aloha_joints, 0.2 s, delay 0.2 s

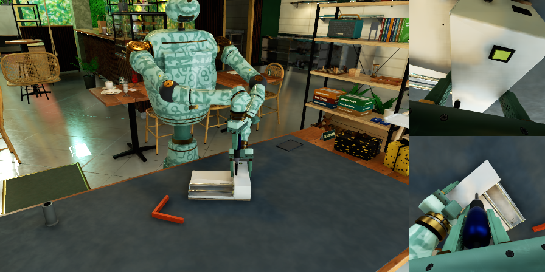R joints 67 -1 -70 55 93 -110 56, 525 -1 987, 1 0 -100, 51 -86 1, 35. L joints 65 14 -113 68 50 -37 64, 512 40 819, 42 -27 -87, 56 83 1, 70. Torso joints 450. Base. Camera 1418 -707 1505, -79 48 -39, 52 85 0
[1.129, 0.250, -1.966, 1.190, 0.879, -0.641, 1.113, 0.64, 1.178, -0.014, -1.222, 0.962, 1.628, -1.920, 0.985, 0.31, 0.450, 0.000, 0.000, 0.000]

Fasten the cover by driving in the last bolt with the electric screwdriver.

[1.131, 0.251, -1.966, 1.192, 0.883, -0.640, 1.112, 0.54, 1.170, -0.011, -1.223, 0.964, 1.624, -1.910, 0.980, 0.22, 0.450, 0.000, 0.000, 0.000]
